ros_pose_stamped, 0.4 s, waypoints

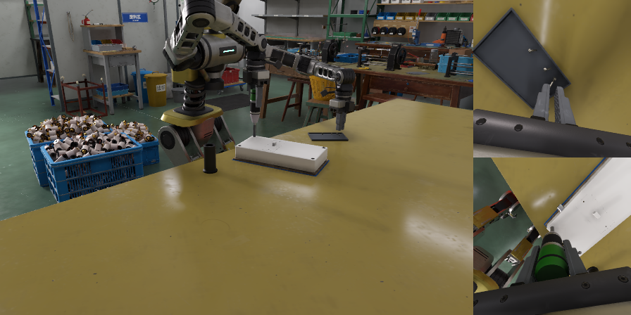R 295 -99 179, 0 0 -100, 87 -50 0, 36. L 512 233 39, 0 1 -100, 31 95 1, 10. Base. Camera 976 -1280 490, -51 78 -36, 84 54 0
right_pose: {position: {x: 0.2951, y: -0.0991, z: 0.1793}, orientation: {x: 0.865, y: 0.501, z: 0.002, w: 0.001}}
right_gripper: {position: 0.0364}
left_pose: {position: {x: 0.5117, y: 0.2332, z: 0.0394}, orientation: {x: -0.159, y: -0.987, z: -0.004, w: 0.002}}
left_gripper: {position: 0.0101}
base: {forward: 0.0000, left: 0.0000, turn_left: 0.000}

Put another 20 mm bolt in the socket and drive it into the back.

right_pose: {position: {x: 0.2951, y: -0.0990, z: 0.1753}, orientation: {x: 0.865, y: 0.501, z: 0.002, w: 0.002}}
right_gripper: {position: 0.0265}
left_pose: {position: {x: 0.5119, y: 0.2332, z: 0.0391}, orientation: {x: -0.159, y: -0.987, z: -0.004, w: 0.002}}
